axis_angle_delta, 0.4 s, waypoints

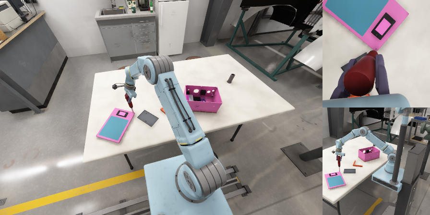R 640 254 952, -12 38 -92, 94 34 2, 34. Base. Camera 14 166 1566, 61 -16 -78, -25 -97 0

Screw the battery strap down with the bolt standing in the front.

position: 0.0 -0.7 0.1; rotation: 0.01 -0.04 -1.00 17.2; gripper: 2.5
base: 0.0 0.0 0.0
